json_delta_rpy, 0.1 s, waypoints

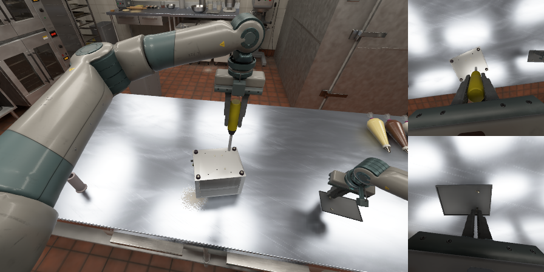R 600 -486 22, 23 -8 -97, 32 95 -1, 8. L 597 -15 376, 0 0 -100, 0 -100 0, 32. Camera 138 10 741, 71 11 -69, 15 -99 0

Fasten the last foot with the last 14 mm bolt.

{"right": {"position": {"x": -0.2, "y": 0.0, "z": -4.6}, "grip": 0.07}, "left": {"position": {"x": 0.6, "y": 0.1, "z": 0.6}, "rotation": {"roll": -0.1, "pitch": -0.1, "yaw": 0.2}, "grip": 0.18}}
